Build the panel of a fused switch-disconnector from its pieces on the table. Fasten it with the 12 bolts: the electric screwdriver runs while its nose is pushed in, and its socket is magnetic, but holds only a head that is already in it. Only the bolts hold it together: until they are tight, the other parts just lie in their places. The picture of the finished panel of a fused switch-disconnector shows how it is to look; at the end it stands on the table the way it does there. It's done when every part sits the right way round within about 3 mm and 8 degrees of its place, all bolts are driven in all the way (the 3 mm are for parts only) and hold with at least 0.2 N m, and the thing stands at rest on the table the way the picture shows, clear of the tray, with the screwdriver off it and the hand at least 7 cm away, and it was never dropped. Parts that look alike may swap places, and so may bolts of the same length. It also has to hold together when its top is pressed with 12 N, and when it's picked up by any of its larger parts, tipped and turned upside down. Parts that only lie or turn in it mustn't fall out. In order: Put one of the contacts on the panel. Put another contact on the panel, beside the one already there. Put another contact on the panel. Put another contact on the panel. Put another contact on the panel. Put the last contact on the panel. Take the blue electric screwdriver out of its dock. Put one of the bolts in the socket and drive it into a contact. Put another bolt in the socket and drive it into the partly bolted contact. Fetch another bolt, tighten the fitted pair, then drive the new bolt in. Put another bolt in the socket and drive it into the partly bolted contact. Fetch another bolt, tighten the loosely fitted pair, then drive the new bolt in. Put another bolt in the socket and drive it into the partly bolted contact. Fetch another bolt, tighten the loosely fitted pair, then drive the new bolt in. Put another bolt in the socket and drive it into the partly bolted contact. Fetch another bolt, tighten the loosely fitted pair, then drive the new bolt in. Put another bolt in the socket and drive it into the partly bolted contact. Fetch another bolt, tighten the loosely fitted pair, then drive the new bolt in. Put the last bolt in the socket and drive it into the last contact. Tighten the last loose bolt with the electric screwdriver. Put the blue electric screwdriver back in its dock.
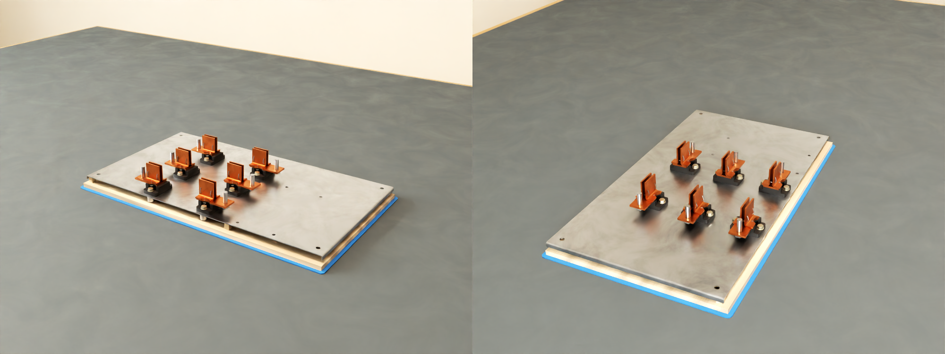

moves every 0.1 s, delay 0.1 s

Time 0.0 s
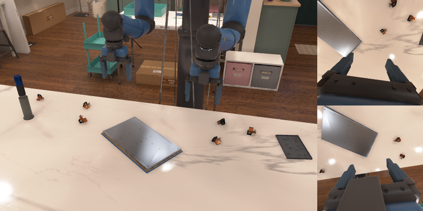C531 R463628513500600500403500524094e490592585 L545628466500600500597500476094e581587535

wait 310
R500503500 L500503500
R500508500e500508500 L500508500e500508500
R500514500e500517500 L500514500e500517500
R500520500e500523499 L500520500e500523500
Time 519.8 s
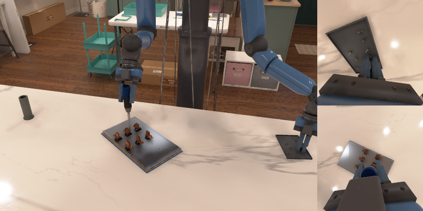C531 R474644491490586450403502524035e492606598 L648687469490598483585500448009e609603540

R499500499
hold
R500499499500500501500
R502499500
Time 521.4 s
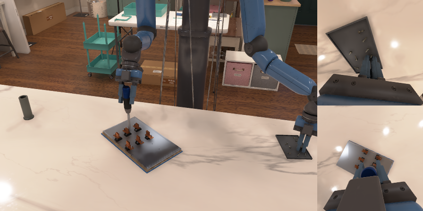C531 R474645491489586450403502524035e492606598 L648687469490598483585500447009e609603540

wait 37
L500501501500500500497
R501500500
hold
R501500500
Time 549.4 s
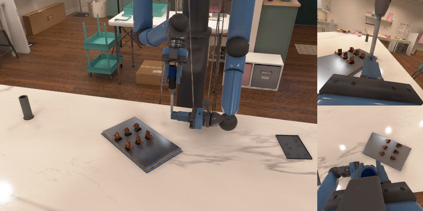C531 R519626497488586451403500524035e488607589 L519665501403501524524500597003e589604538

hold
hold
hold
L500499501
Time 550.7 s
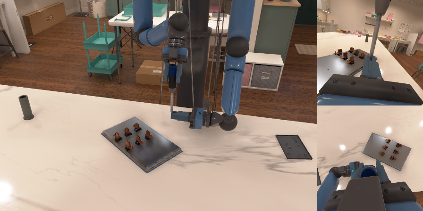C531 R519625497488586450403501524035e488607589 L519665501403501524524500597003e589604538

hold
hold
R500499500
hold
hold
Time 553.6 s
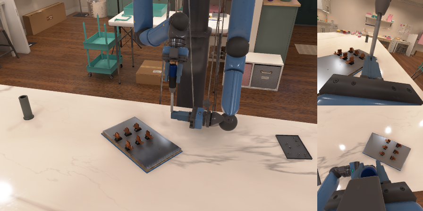C531 R519625497488586451403500524035e488607588 L519665501403500523523499597003e589604538

hold
hold
hold
hold
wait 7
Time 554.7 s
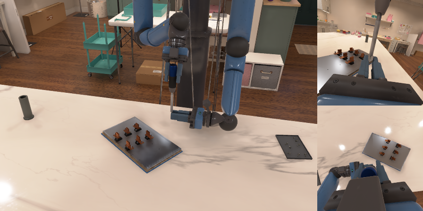C531 R519624497488586451403500524035e488607588 L519665501403500524524499597014e589604538

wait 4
R499493500
R498487500
R488489499
R475496496
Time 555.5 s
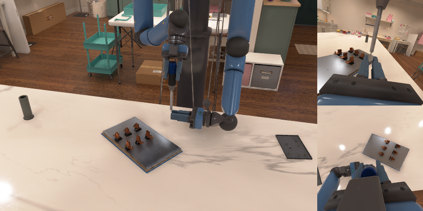C531 R518621497488586451403500524035e489607587 L519665501403500524524499597014e589604538

R463503493 L507500499
R457507490 L515500497499500500497
R454508489 L525501495493501499509
R454509489 L532501493486502498500
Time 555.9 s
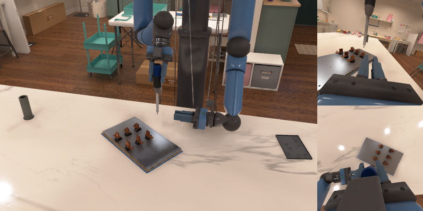C531 R501623493488586451403500523035e488607591 L524665500403501524524501597014e590604538

R454509490 L538501492477502497497
R454509490 L541502493470503495500
R458509492 L543504494467504494500
R464509493 L543505493466505494500
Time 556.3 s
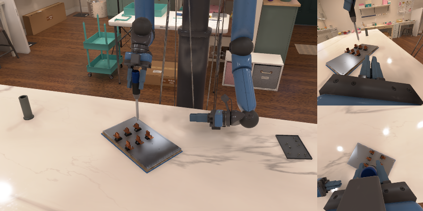C531 R481628488488586451403500523035e490607592 L541666497404516524528535589007e595605543

R475509495 L544506491467506493500
R485509497 L545506491467507492500
R492510498 L546506490467508491500
R496511499 L546506490468510490500
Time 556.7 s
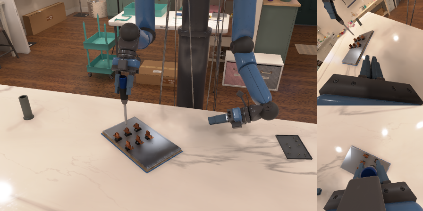C531 R471632486488586450403500524035e491607590 L561668493409537519541570559008e597606548

R499512501 L547506489469511489500
R499511501 L548506488470512488500
R499507501 L549506488471513487500
L550506489472515485500
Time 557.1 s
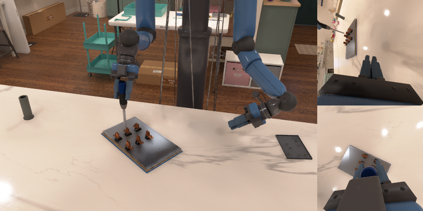C531 R470638486488586451403500524035e491607592 L582671488420559511560579515008e599606549

L552505489474516484500
L553505488475517483500
L554505488477518482500
L554504488480519480500
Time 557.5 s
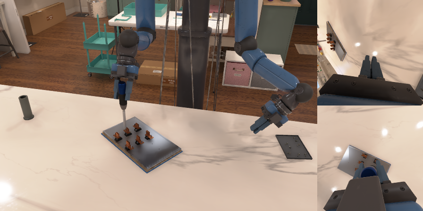C531 R470638486488586451403500524035e491607592 L602673483435576502573564476008e601606548

L554504489482520479500
L555505489485520479500
L554504489487520479500
L553503490489521479500
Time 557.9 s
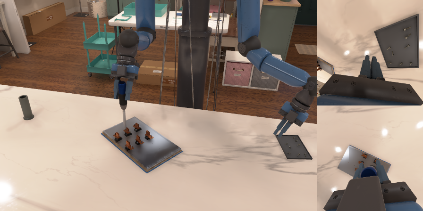C531 R470638486488586451403500524035e491607592 L629675478463593494574526438008e604605546

L544506492491517482500
L531509494494512486500
L517512496496507491500
L507513498498503496500
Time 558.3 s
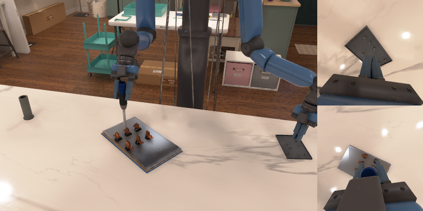C531 R470638486488586451403500524035e491607592 L644678475482598490562503422008e607605544

L502509499
L500503500
hold
hold
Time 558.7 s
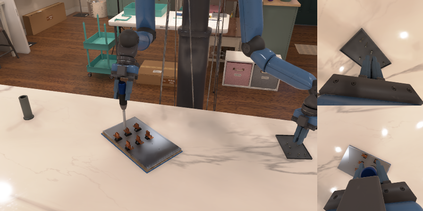C531 R470638486488586451403500524035e491607592 L646682475485598488560500420008e607604543

hold
L500500500
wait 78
R500501501 L500501500
R500505501 L501503500
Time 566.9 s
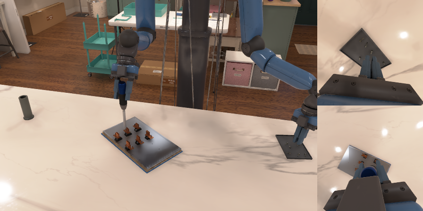C531 R470638486488586450403500524035e491607592 L646682475485598488560499420008e607604543

R500507501 L502505501
R500507501 L502505501
R500506501 L501504500
R500505501 L501503500
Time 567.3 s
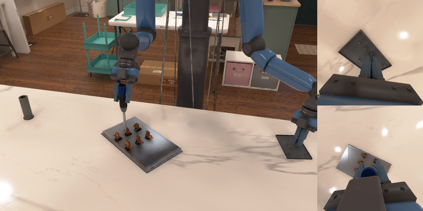C531 R470641486488586451403500524035e491607593 L647684475485598488560500420008e608604543

R500504501 L501503500
R500503501 L501503501
R500502501 L500502501
R500501501 L500502501
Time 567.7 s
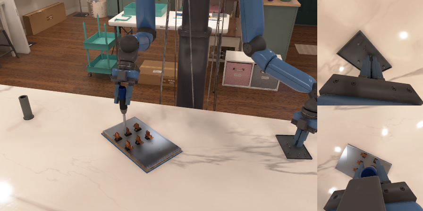C531 R470643487488586451403500524035e491607593 L647685475485598488560500420008e608604542

L500502501
R500500500 L500502500
L500502500
R500500501
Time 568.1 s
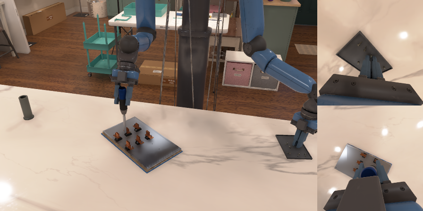C531 R470644487488586451403500524035e491607593 L647686475485598488560499420008e609604542

R500500501 L500501500
hold
R501500500
hold
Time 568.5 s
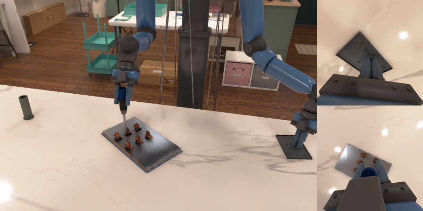C531 R470644487488586450403500524035e491607594 L647687475485598488560499420008e609604542

hold
R500501501
hold
R499501502
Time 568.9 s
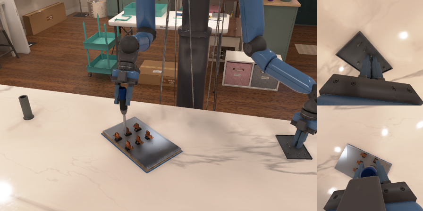C531 R470644487488586450403500524035e491607594 L647687475485598488560499420008e609604542

hold
R499501500
R500501499
R501501498
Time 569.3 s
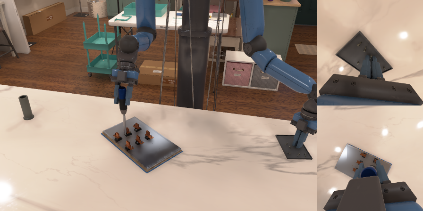C531 R470644487488586450403500524035e491607594 L647687475485598488560499420008e609604542

R501501498
R500502499
R500502500
R500503501
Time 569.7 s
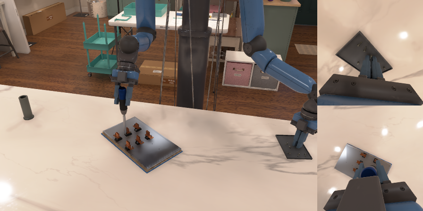C531 R470644487488586451403500524035e491607593 L647687475485598488560499420008e609604542

hold
hold
hold
hold
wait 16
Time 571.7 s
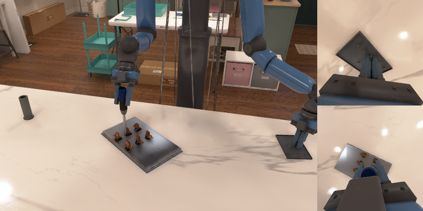C531 R470644487488586450403500524035e491607594 L647687475485598488560499420008e609604542

hold
hold
hold
hold
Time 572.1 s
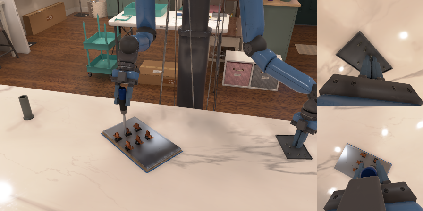C531 R470644487488586450403500524035e491607594 L647687475485598488560499420008e609604542

hold
hold
hold
hold
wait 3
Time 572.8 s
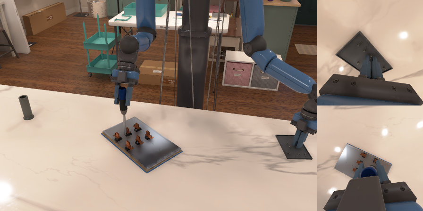C531 R470644487488586450403500524035e491607594 L647687475485598488560499420008e609604542

hold
hold
hold
hold
hold
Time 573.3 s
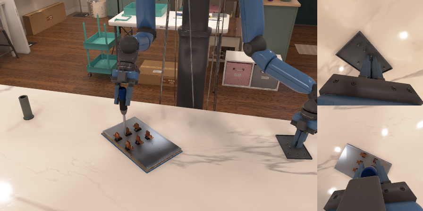C531 R470644487488586450403500524035e491607594 L647687475485598488560499420008e609604542

L500501500500501500497
R500503499
R501504499
hold
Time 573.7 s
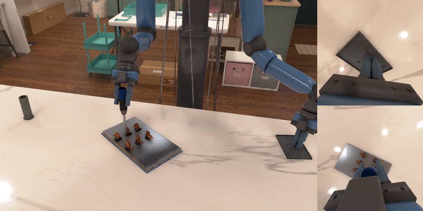C531 R470644487488586450403500524035e491607594 L647687475485598488559499419008e609604542

R501504499 L500501500500499500509
R500501499 L500501499500499500497
L500501500500500500500
hold
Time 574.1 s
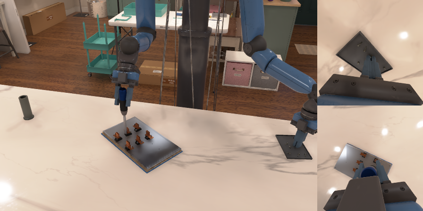C531 R470645487488586451403500524035e491607593 L647687475485598489560500420002e609604542

R500501498 L500501500500500500509
hold
R500502498 L500501499500500500497
hold
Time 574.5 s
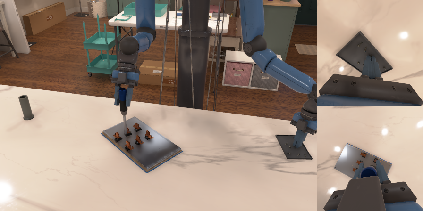C531 R470645487488586451403500524035e491607593 L647687475485598489560500420002e609604542

R501501499
R501501500 L500501500500500500509
R501502501
hold
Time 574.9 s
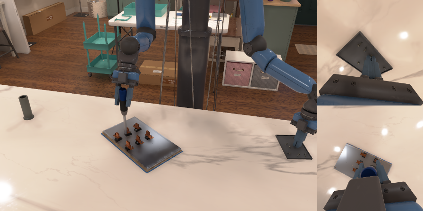C531 R470645487487586451403499524035e491607593 L647687475485598489560500420002e609604542

R499502499
hold
R498502498
R500502499
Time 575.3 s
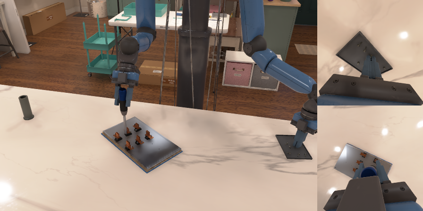C531 R470645487488586451403500524035e491607593 L647687475485598488560500420003e609604542

R501502499
hold
R501502499
hold
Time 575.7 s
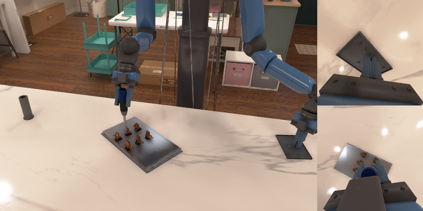C531 R470645487487586451403499524035e491607593 L647687475485598488560500420003e609604542

R500502499
hold
hold
hold
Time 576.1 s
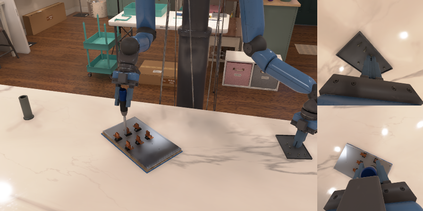C531 R470646486488586451403499524035e491607593 L647687475485598489560500420003e609604542

hold
hold
hold
hold
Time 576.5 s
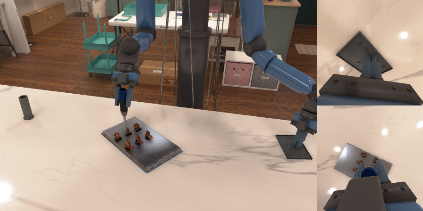C531 R470646486488586451403500524035e491607593 L647687475485598488560500420003e609604542

hold
hold
hold
hold
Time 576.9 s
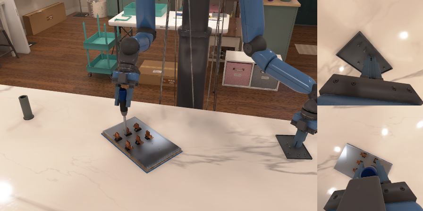C531 R470646486488586451403500524035e491607593 L647687475485598489560500420003e609604542

hold
hold
hold
hold
hold
R500502499
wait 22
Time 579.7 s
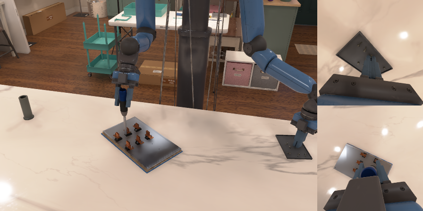C531 R470646486488586451403500524035e491607593 L647687475485598488560500420003e609604542

hold
hold
hold
hold
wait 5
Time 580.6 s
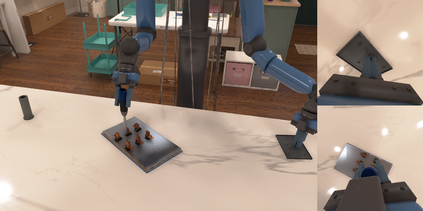C531 R470646486488586451403500524035e491607593 L647687475485598488560500420003e609604542

hold
hold
hold
L500500500
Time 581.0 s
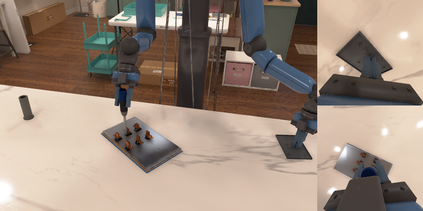C531 R470646486488586451403500524035e491607593 L647687475485598488560500420003e609604542

L500494500
R500500499 L499485499
R500499499 L491479501503497500500
R500499499 L480478505507492501500
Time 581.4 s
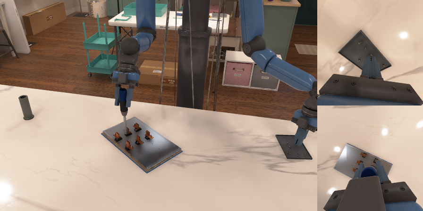C531 R471645486487586451403499524035e491607593 L646682475485598489560500420003e608604543

L465483509513486503500
R499500500 L453490512517480504500
L447494513519477504500
R500500499 L446495513520477505500
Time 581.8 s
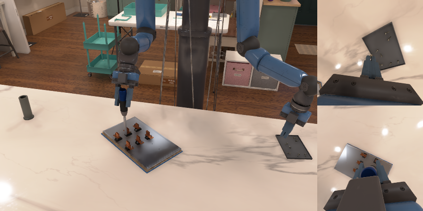C531 R470645486488586451403500524035e491607593 L630676479482598505577517439003e603605545

L446495513520477505500
R501501500 L445496513521477505500
R501501502 L445495513521476505500
R501501502 L445494513520476505500
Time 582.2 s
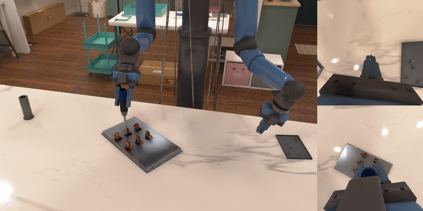C531 R471645486487586451403499524035e491607593 L606674485471592526591535477003e600606545

L445494513520476505500
R499501500 L445494513520477505500
R498501499 L445494512520477505500
R498501499 L444494512520476505500
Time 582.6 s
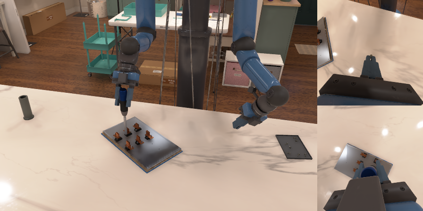C531 R471645486488586450403500524035e491607594 L582671491454580538589541521003e597606545

L444494512520476505500
R500502500 L443494512520476505500
R502502500 L443493511520476505500
L444493509520476505500
